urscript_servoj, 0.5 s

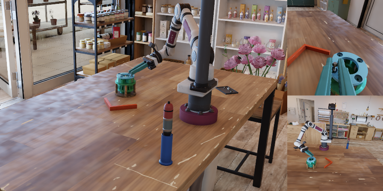R joints 44 53 97 37 94 1, 414 -95 127, 44 82 -38, 88 -47 1, 11. Camera -580 1514 665, 47 -82 -33, -86 -51 3
servoj([0.7614, 0.9271, 1.6892, 0.6509, 1.6320, 0.0129])
rq_move(221)

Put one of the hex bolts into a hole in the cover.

servoj([0.7415, 0.8673, 1.7099, 0.6525, 1.5382, 0.0936])
rq_move(255)
